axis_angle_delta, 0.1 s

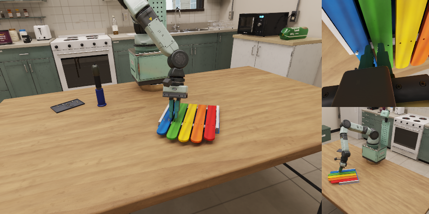R 503 -68 50, 27 -19 -94, 57 82 0, 11. Camera 1168 -337 431, -86 28 -43, 32 95 -4

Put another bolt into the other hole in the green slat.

position: -0.8 -2.1 1.3; rotation: 0.25 0.27 -0.93 4.3
